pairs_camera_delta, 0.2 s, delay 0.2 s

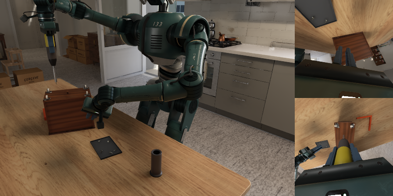R -435 -220 990, -1 93 38, -53 -32 78, 37. L -245 80 948, -47 41 78, -88 -32 -36, 12. Base. Camera 577, 1 -93 -38

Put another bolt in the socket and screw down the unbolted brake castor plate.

R: position x=-63 y=+0 z=+45 rotation rx=+0.0 ry=-0.1 rz=+0.2 grip=-36 | L: position x=+48 y=+54 z=-12 rotation rx=-29.5 ry=+15.0 rz=+3.8 grip=-4 | base forward=+0 left=+0 turn_left=+0.0
